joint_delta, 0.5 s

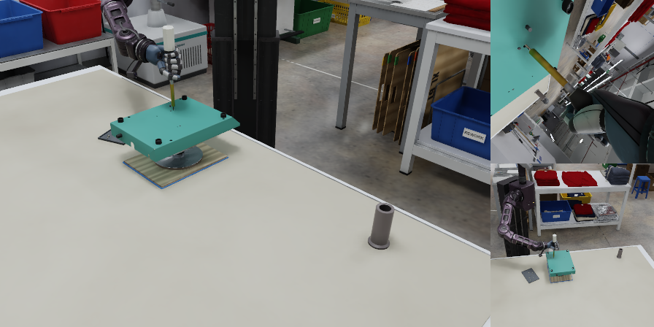R joints 41 56 -62 84 -14 31 -21, 579 -184 257, 95 31 -8, -32 94 -14, 0, tips 30 54 86, 16 31 58, 5 29 58, -7 26 55, -18 25 53. Torso joints 772. Base. Camera 1779 8 705, -86 0 -51, -1 100 1

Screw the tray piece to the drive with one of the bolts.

R504505498506499498505500t499502499i501507488m499510490r499511489l499510485 B500500500
